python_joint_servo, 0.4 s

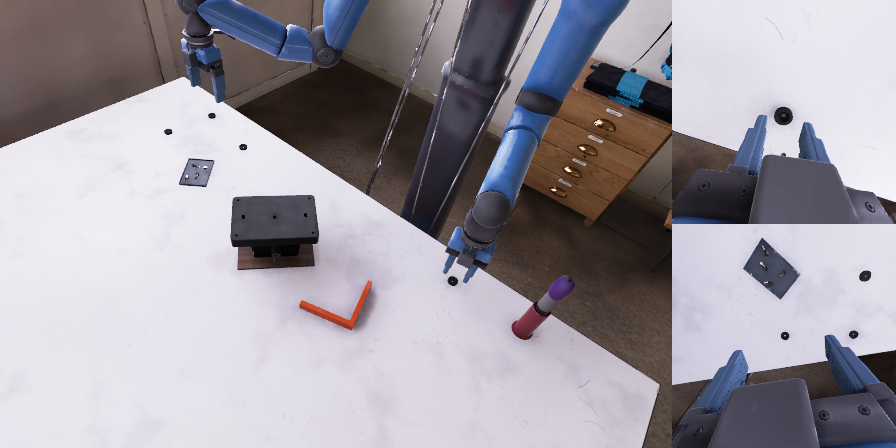R joints 44 14 100 0 -114 -44, 388 -511 237, 0 0 -100, 0 -100 0, 94. L joints 12 -24 103 0 -79 1, 267 257 41, 0 0 -100, 22 -97 0, 40. Torso joints 804. Base. Camera 937 348 835, -54 -38 -75, -65 75 9
right.servo_j([0.767, 0.239, 1.754, 0.000, -1.992, -0.767])
right.gripper.move(0.094)
left.servo_j([0.216, -0.419, 1.799, 0.000, -1.381, 0.011])
left.gripper.move(0.040)
torso.move(0.804)
base.move(0.000, 0.000, 0.000)

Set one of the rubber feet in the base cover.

left.servo_j([0.220, -0.393, 1.718, 0.000, -1.326, 0.007])
